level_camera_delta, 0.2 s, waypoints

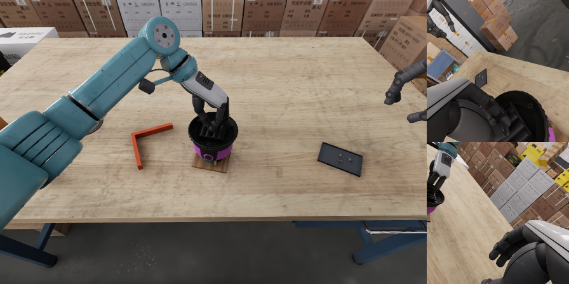R 346 246 291, -9 98 19, -41 -21 89, 29, tips 15 25 124, 24 69 125, 6 69 125. L -7 376 374, 0 100 -1, -98 0 22, 0, tips 16 -44 122, 24 -52 125, 6 -52 124. Base. Head 0 50. Camera 500, 0 77 64, 100 0 0

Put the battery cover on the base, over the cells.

R500500500500500500501t500500500i500499500m500499500 L500483500500500500510t500513502i501490501m500489502 B500500500
